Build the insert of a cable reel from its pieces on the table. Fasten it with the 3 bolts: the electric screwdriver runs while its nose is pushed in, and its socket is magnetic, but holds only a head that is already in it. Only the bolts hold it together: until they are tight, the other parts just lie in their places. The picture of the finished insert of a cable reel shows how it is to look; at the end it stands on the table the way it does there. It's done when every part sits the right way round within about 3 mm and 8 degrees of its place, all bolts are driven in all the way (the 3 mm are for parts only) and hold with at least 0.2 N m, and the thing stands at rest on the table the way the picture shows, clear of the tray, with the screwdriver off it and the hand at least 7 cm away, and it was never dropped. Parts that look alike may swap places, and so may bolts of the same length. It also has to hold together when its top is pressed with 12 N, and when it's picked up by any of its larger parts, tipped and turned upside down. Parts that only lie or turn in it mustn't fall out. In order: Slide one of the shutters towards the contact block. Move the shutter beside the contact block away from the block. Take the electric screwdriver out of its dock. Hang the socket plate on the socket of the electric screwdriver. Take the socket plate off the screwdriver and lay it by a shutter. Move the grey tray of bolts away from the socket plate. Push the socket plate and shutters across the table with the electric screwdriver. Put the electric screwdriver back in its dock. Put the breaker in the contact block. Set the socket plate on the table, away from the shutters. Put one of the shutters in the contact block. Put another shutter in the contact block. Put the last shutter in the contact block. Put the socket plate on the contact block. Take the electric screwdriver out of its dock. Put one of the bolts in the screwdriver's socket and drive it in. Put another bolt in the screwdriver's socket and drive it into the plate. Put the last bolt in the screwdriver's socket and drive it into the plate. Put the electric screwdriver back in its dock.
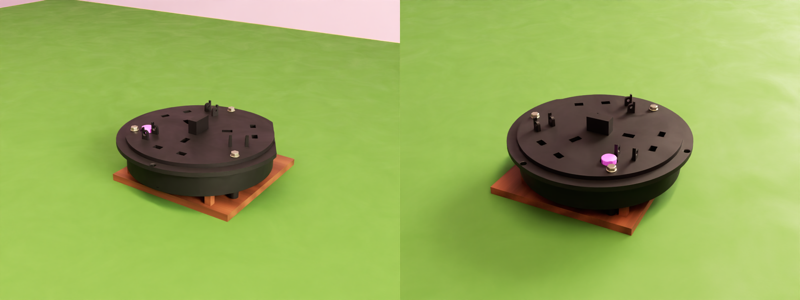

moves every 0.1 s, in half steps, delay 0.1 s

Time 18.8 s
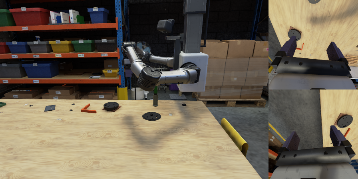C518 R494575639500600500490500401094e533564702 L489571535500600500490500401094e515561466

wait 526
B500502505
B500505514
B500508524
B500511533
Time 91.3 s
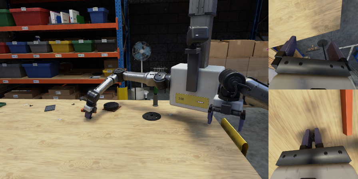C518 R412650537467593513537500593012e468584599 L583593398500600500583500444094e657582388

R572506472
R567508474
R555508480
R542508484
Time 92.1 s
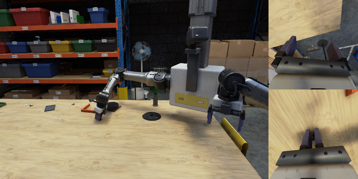C518 R429650531468594513537500593012e468584599 L583593398499600500583500444094e657582388

R500492500500500500540
R497484503500502500540
R495482503500502500540
R498482501
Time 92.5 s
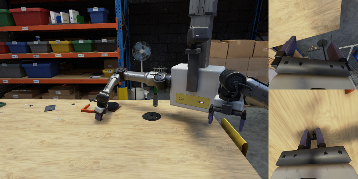C518 R430648531469594513538500593029e469583600 L584592398500600500583500444094e657582388

R502484499
R502484499
R502488499e503506503
R500490500
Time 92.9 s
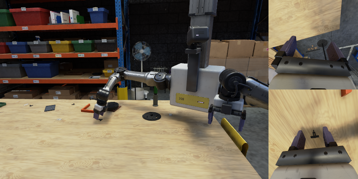C518 R430644530469594513538500593055e469583600 L584592398500600500583500444094e657582388

hold
hold
R500500500
R500500500
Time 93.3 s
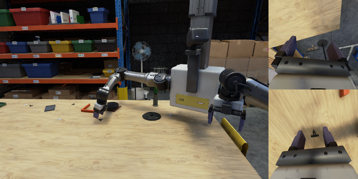C518 R430643531469594513538500593055e469583601 L584593398500600500583500444094e656582388

hold
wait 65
R494500500499500502500
R483502502498502506500
R470504504495506509500
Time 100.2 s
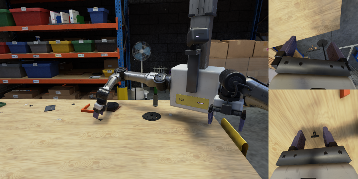C518 R428643531467594512538501592055e469583601 L584593398500600500583500444094e656582388

R459504506494510513500
R448502509493512519500
R435502511492512523500
R425502517491512525500e499492498
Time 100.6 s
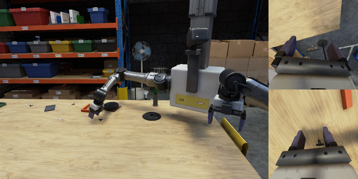C518 R417644533456589511545511589055e469584600 L584593398500600500583500444094e656582388

R416500521490512528500
R408496527489512532500
R402494532491510535500e497496495
R399490537490508537500 Le498504499
